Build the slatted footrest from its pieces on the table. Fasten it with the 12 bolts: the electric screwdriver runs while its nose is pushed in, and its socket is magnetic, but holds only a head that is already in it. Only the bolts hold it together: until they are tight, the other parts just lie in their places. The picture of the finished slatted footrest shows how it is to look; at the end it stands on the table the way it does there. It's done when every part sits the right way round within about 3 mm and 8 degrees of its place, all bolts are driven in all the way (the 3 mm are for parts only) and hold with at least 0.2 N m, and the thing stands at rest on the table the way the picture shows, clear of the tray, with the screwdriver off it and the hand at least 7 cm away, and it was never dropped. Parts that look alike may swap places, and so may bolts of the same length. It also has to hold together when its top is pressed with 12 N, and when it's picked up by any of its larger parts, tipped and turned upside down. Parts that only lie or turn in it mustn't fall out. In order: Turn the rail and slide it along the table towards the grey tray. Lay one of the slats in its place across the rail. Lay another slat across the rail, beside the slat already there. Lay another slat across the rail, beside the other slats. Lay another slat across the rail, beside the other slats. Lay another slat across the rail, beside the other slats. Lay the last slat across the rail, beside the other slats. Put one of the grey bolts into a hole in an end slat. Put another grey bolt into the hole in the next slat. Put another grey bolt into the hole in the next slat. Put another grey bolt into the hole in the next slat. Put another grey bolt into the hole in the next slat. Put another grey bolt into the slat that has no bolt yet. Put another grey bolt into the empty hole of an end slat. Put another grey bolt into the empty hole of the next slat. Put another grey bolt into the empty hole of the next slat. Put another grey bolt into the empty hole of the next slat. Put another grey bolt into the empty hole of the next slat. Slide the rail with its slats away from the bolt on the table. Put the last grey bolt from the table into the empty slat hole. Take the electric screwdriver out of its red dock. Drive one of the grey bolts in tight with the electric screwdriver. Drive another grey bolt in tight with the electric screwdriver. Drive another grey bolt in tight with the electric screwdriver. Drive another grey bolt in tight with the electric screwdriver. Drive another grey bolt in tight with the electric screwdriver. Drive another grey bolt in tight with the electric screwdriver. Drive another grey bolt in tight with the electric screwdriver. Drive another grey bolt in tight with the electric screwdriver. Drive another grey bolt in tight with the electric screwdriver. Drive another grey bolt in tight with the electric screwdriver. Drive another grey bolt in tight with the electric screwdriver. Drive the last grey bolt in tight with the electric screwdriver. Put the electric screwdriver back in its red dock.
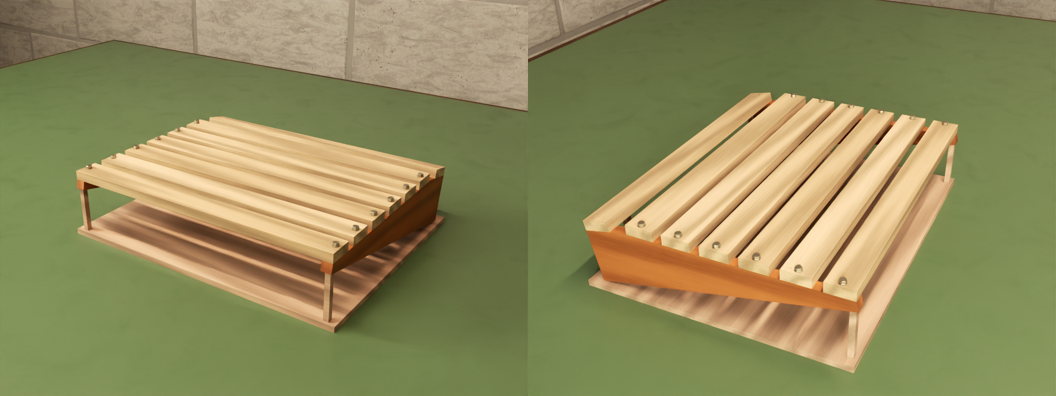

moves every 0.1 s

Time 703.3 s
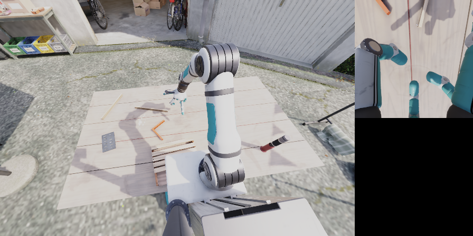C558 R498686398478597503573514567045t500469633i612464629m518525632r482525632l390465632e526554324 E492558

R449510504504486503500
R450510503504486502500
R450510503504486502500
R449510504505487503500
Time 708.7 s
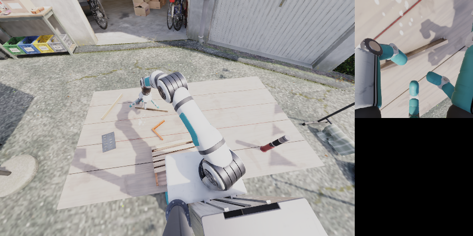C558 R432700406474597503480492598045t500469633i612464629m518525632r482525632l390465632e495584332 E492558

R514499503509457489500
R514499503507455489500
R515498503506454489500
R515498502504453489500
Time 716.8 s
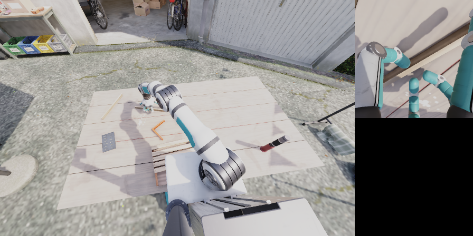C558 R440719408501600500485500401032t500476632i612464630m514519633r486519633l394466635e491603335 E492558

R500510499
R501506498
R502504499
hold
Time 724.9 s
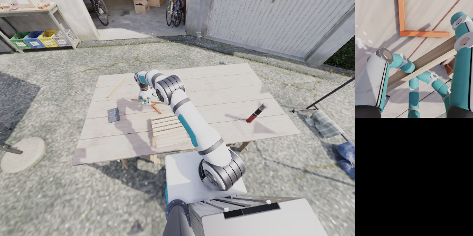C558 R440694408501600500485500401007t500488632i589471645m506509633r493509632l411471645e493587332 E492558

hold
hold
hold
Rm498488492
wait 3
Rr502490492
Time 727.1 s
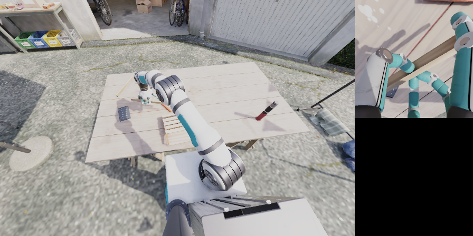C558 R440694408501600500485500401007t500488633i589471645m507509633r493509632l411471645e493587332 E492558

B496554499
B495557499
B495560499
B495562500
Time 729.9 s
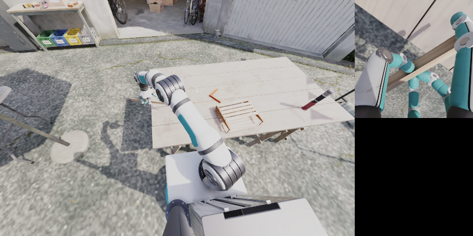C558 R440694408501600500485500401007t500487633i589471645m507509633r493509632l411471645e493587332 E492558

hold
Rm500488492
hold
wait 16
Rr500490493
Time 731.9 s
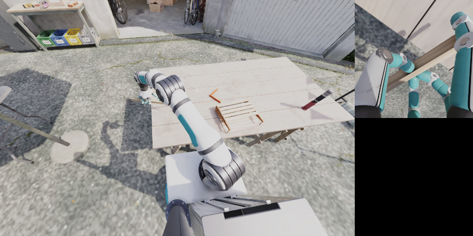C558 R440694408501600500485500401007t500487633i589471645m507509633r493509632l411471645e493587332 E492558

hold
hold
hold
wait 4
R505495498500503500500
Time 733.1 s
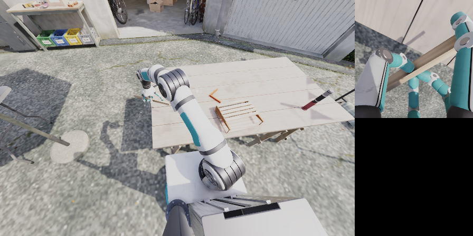C558 R448686406501600500466500406007t500487633i589471645m507508633r493509632l411471645e497579331 E492558

R534464494500525500500
R537462494500527500500
R537462493500527500500
R537462493500527500500
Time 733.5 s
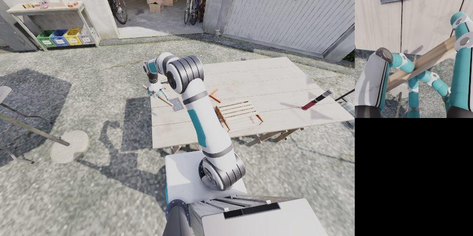C558 R462671404500600500432500426007t500487633i589471645m507508633r493509632l411471645e506563325 E492558

R538462493499527500500
R540465493499528500500
R542470493500530499500t500510493
R545476492500532499500r501491494
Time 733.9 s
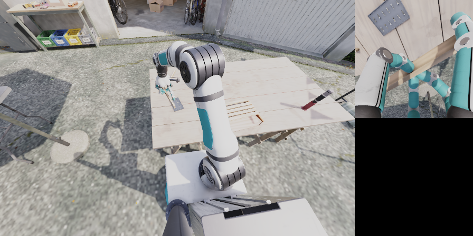C558 R479658401500600501408501462007t500487633i589471645m507508633r493509632l411471645e516551318 E492558

R548480491500534500500
R550485491500536501500
R551490491500537501500
R552495491501538500500
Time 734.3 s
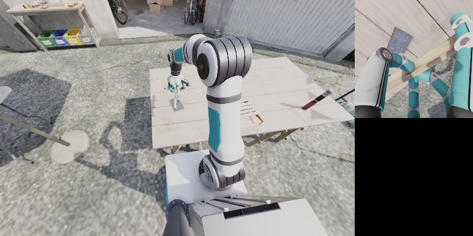C558 R500653397499600501401499514007t500487633i589471645m507508633r493509632l411471645e526543310 E492558

R553498491501538500500
R553498491501538501500
R553498491501538502500
R554499491502538503500
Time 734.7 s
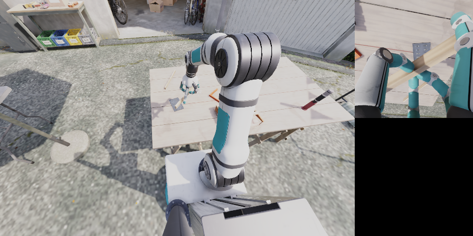C558 R522652393498600504424496565007t500487633i589471645m507508633r493509632l411471645e534538304 E492558

R554499491502538503500
R553499492502538503500
R553499492502538503500
R553498491502538504500m499489492
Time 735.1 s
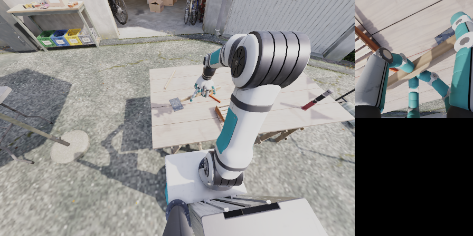C558 R544652390497600509472491595007t500487633i589471645m507508633r493509632l411471645e541536299 E492558

R554498491502538505500
R553498490503538506500
R553498490503538506500
R553499490503538507500
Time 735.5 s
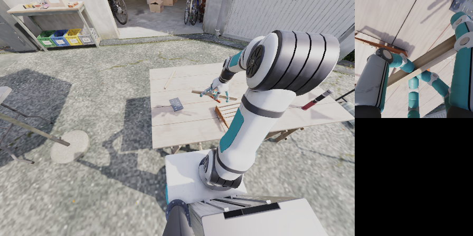C558 R566652386494599515528487595008t500487633i589471645m507508633r493509632l411471645e547534295 E492558

R553500491504538508500
R552500491504537510500
R552498490504537511500
R552498489504537512500
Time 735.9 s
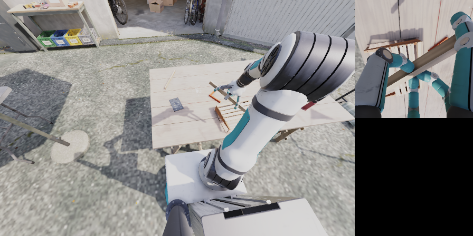C558 R588652383490596526576491564008t500487633i589471645m507508633r493509632l411471645e554534292 E492558

R550499490504535512500
R534500493503524508500
R514499497501510503500t500510492
hold
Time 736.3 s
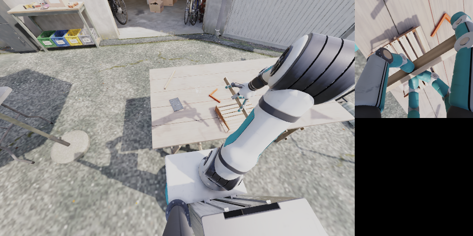C558 R600652381488594532592498540008t500487633i589471645m507508633r493509632l411471645e559535292 E492558

hold
hold
R502499499501501500500
R519499496502513506500
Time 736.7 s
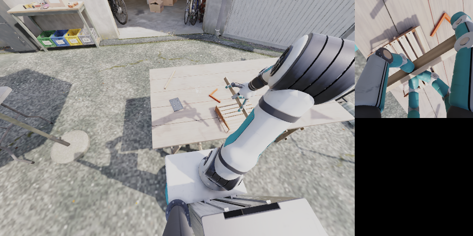C558 R600652381489594533593498538008t500487633i589471645m507508633r493509632l411471645e559535292 E492558

R540500493504527513500
R552501490505533518500
R553503489506534519500
R551508490506533520500
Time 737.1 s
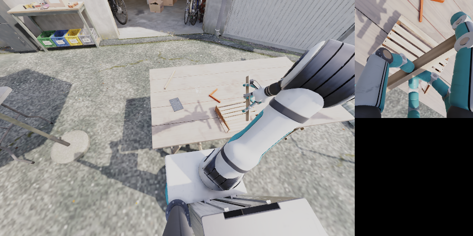C558 R621653378484587546597523491008t500487633i589471645m507508633r493509632l411471645e569538292 E492558

R548513491505531521500
R546519492505529521500
R544524492506527521500
R541529492506525521500
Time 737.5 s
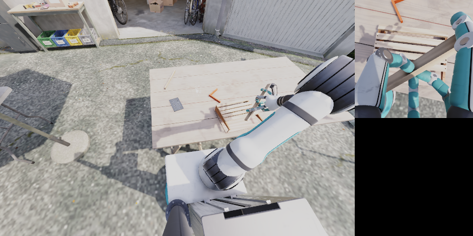C558 R641661375480577560574553458008t500487633i589471645m507508633r493509632l411471645e585547294 E492558

R539531492505523522500
R538533492505521522500
R537534491506519522500
R532533492506517519500
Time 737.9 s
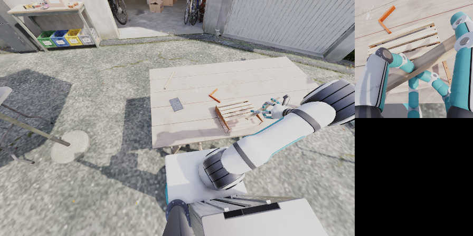C558 R657676372476564573537575446008t500487633i589471645m507508633r493509632l411471645e603563295 E492558

R526529494504514516500
R518520497503510512500
R511512498502507508500
R505505498502504504500
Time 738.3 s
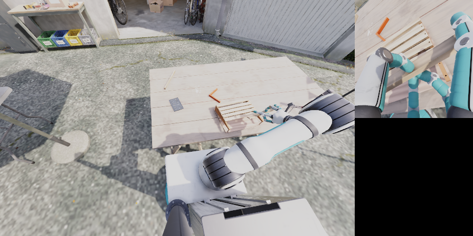C558 R664684371476557578517582445008t500487633i589471645m507508633r493509632l411471645e611575294 E492558

hold
hold
R499499500
hold
Rt500511492
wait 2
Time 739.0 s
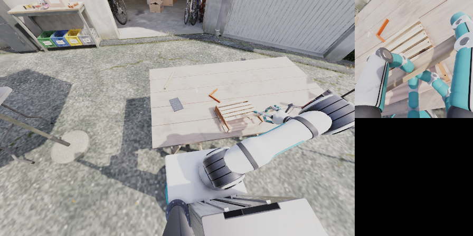C558 R664684371476557579516582446008t500487633i589471645m507508633r493509632l411471645e612576294 E492558

hold
Rm499490493
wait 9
Rr501492495
Rm498490493
Rt500511491
hold
hold
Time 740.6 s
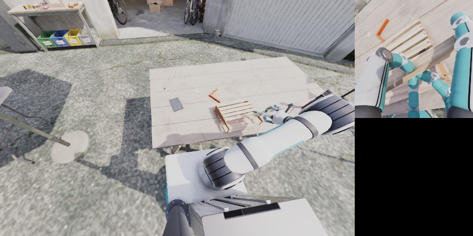C558 R664684371476557579516582446008t500487633i589471645m507508633r493509632l411471645e612576294 E492558

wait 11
R496501499501500500500
R491504498502500501500
R484509497504501502500
R477513495507501502500
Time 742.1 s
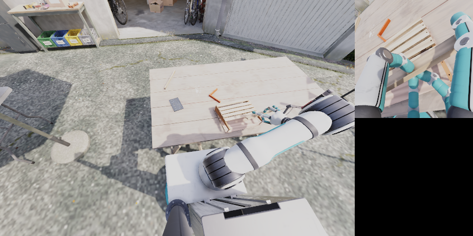C558 R661686370476554581515584448008t500487633i589471645m507508633r493509632l411471645e612576294 E492558

R473515494508501502500
R472516494509502502500
R471517494509502502500
R471518494509501502500
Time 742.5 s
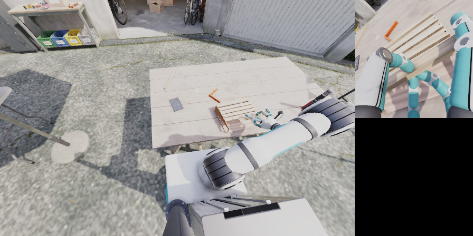C558 R649693368477543587511590459008t500487633i589471645m507508633r493509632l411471645e614579294 E492558

R471518494509501503500
R472517494509501503500
R476515495507501502500
R481513496506501501500
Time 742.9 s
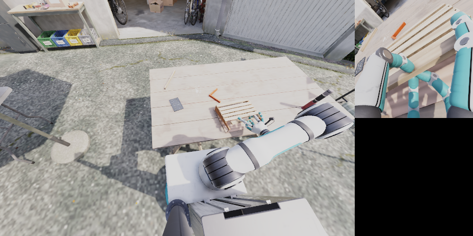C558 R639699367477532592508595469008t500487633i589471645m507508633r493509632l411471645e617586294 E492558

R488510498504501501500
R494507498502500501500
R498502499
hold
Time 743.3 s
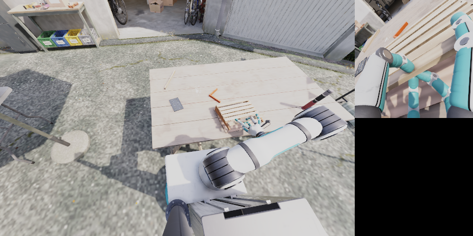C558 R635703366477527594506596474008t500487633i589471645m507508633r493509632l411471645e618590295 E492558

R499499500r502492495
hold
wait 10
R499502498500502500500
R499505497500503500500
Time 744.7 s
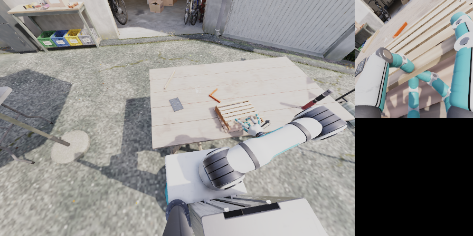C558 R635703366478527594506596474008t500487633i589471645m507508633r493509632l411471645e618590295 E492558

R499504498
R500502499
R500501500
R499501500
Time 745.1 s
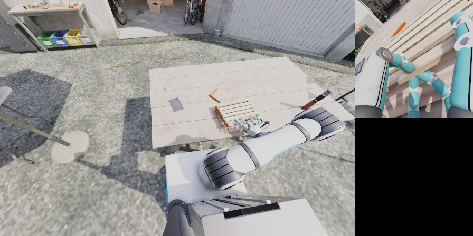C558 R635705366480527594505596474008t500487633i589471645m507508633r493509632l411471645e619591295 E492558

R499501500
R500501500
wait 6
Rm498491493
hold
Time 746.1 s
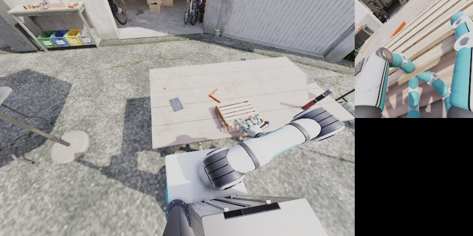C558 R636706366479527594505596474008t500487633i589471645m507508633r493509632l411471645e619592295 E492558

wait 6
Rt500510491m497492494r502493495
Rt500505497m499496498r501497498
Rt500499500m501500500r500500501
Rr500501500
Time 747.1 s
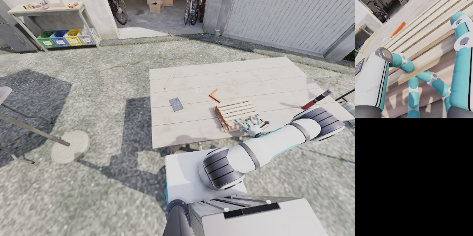C558 R636706366479527594505596474008t500487633i589471645m507508633r493509633l411471645e619592295 E492558

Rt500499500m501501500r499501500
Rt500499500m501501500
Rt500498500i502499499m501503500r498502500l498499499
Rt500494500i506498497m504506500r496505500l494498497
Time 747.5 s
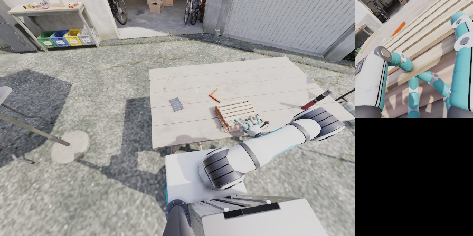C558 R636706366480527594505596474013t500484633i590471644m509511633r491510633l410471645e619592295 E492558

Rt500492499i514495492m505508500r495508500l487496492
Rt500495499i516495490l483494489
Ri515495490m502504500l486495490
Ri510497493l489496492
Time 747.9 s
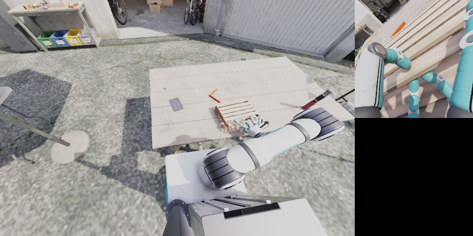C558 R636706366480527594505596474028t500478633i608465634m513517633r487517633l393465634e619592295 E492558

Ri506498495l494498494
R499499498t500498500i503499497m501502500r499502500l496499496
R500498497t500499500m500501500r500501500
R501496492t500497500i503499497m502502500r499502500
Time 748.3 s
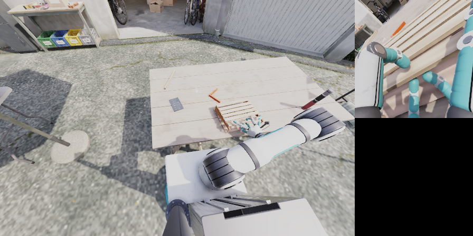C558 R636706365480527594505596474030t500477633i610464632m513519633r486519633l388464630e619592295 E492558

R502495486t500499500i504499496m501500500r500501500l499500499
R503493486499500499500t500496500m502503500r498503500
R502491490497500499500m502503500r497503500
R502485492492499498500t500497500
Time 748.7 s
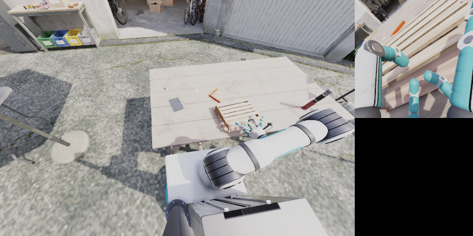C558 R637703360480530593506595470037t500473633i611464631m516521633r484521633l388464629e619588291 E492558

R502479492487498497500t500501500m500501500r499500500
R501472494482498496500t500498500m502502500r498502500
R500469497478498495500t500496500m502503500r498503500
R501468504474499494500t500496500
